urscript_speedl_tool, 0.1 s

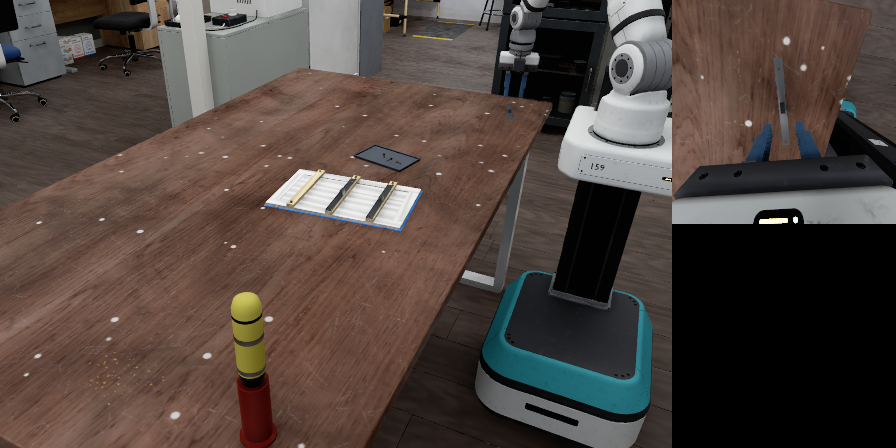R 551 535 1713, 0 100 0, 97 0 -23, 34. Base. Camera 603, 0 51 86, 100 0 0

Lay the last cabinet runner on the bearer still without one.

speedl(in_tool([0.031, -0.002, 0.041, 0.00, 0.00, 0.00]), a=5)
rq_move(191)
set_base([0.000, 0.000, 0.00])
